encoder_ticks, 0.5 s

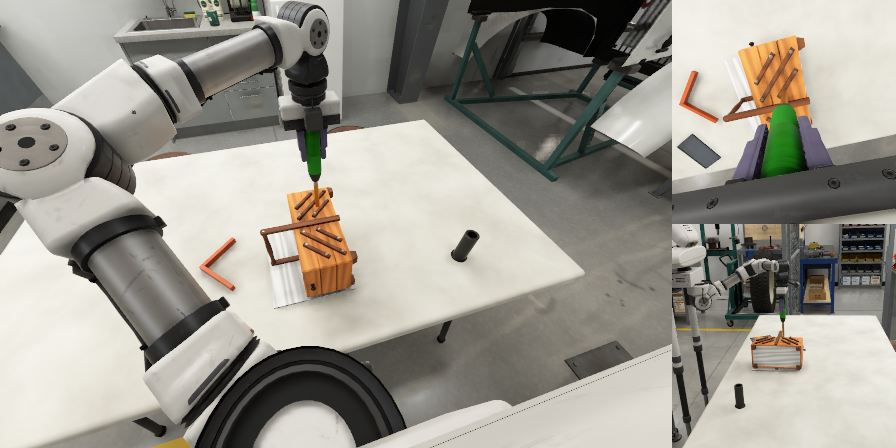R joints -39 114 81 94 65 96 -57, 730 -106 343, 0 0 -100, -2 -100 0, 33. Torso joints 640. Base. Head -16 49. Camera 245 -21 669, 63 -18 -76, -27 -96 0
1601,3348,2974,3119,2788,3141,1399,33,640,0,0,2048,1868,2607

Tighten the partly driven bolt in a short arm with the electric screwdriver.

1674,3347,3002,3050,2799,3143,1402,23,641,0,0,2048,1868,2607
